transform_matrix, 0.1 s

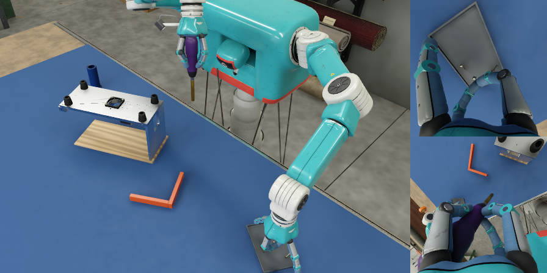R 423 115 355, 28 29 -91, -96 1 -29, 23, tips 0 -22 121, 16 0 118, 0 15 118, -20 0 120. L 533 541 42, -1 -1 -100, -97 25 1, 0, tips 0 5 110, 85 0 117, 0 -4 111, -85 0 117. Base. Camera 1054 800 910, -53 -53 -66, -71 70 1
right matrix: 0.074 -0.956 0.283 0.423 -0.956 0.013 0.294 0.115 -0.285 -0.292 -0.913 0.355; gripper: 0.023; thumb: 0.000 -0.022 0.121; index: 0.016 0.000 0.118; middle: 0.000 0.015 0.118; ring: -0.020 0.000 0.120
left matrix: -0.248 -0.969 -0.009 0.533 -0.969 0.248 -0.012 0.541 0.013 0.005 -1.000 0.042; gripper: 0.000; thumb: 0.000 0.005 0.110; index: 0.085 0.000 0.117; middle: 0.000 -0.004 0.111; ring: -0.085 0.000 0.117
base: 0.000 0.000 0.000

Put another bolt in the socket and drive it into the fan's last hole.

right matrix: 0.075 -0.956 0.283 0.423 -0.956 0.013 0.294 0.115 -0.285 -0.293 -0.913 0.355; gripper: 0.008; thumb: 0.000 0.004 0.104; index: -0.004 -0.011 0.105; middle: -0.003 0.002 0.112; ring: 0.011 -0.010 0.098
left matrix: -0.248 -0.969 -0.003 0.529 -0.967 0.248 -0.055 0.530 0.054 -0.011 -0.998 0.053; thumb: 0.000 0.002 0.108; index: 0.084 0.000 0.117; middle: 0.000 0.000 0.108; ring: -0.084 0.000 0.117
